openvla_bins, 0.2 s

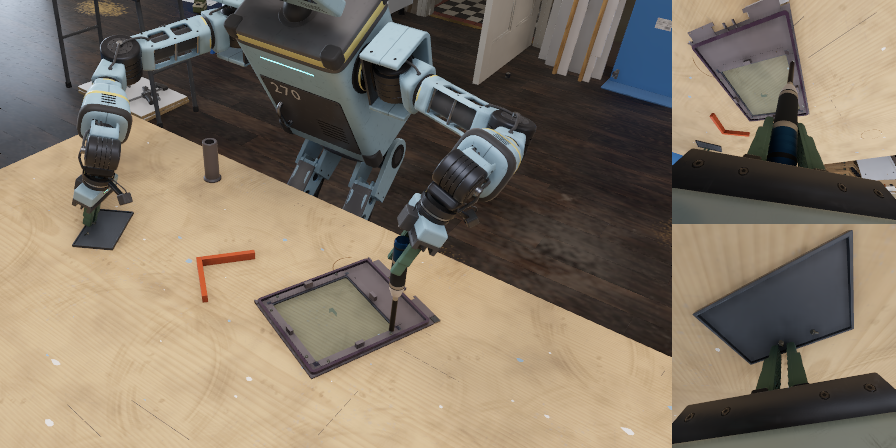R -591 -13 1614, -36 69 63, -28 56 -78, 10. L 112 70 1244, -47 73 50, 6 60 -80, 30. Base. Camera 989, 4 -80 -59

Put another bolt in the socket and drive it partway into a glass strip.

128 128 128 128 128 128 0 128 128 128 128 128 128 0 128 128 128
